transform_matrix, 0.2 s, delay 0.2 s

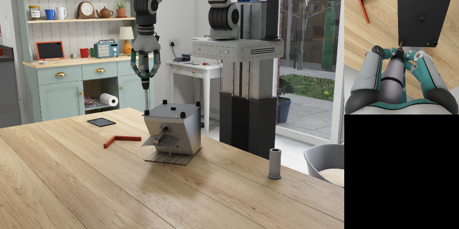R 579 170 345, -3 -9 -100, 31 95 -10, 18, tips 0 -31 149, 16 -3 146, 5 8 141, -6 10 142, -18 4 144. Base. Camera 1339 1481 571, -54 -81 -24, -83 56 -2
matrix: -0.952 0.306 -0.027 0.579 0.308 0.947 -0.095 0.170 -0.003 -0.098 -0.995 0.345; gripper: 0.018; thumb: 0.000 -0.031 0.149; index: 0.016 -0.003 0.146; middle: 0.005 0.008 0.141; ring: -0.006 0.010 0.142; little: -0.018 0.004 0.144
base: 0.000 0.000 0.000

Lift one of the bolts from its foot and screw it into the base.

matrix: -0.951 0.307 -0.028 0.579 0.308 0.947 -0.095 0.170 -0.002 -0.099 -0.995 0.345; gripper: 0.003; thumb: -0.001 0.003 0.131; index: 0.001 -0.005 0.138; middle: -0.007 -0.001 0.131; ring: 0.005 -0.002 0.132; little: 0.007 -0.017 0.133
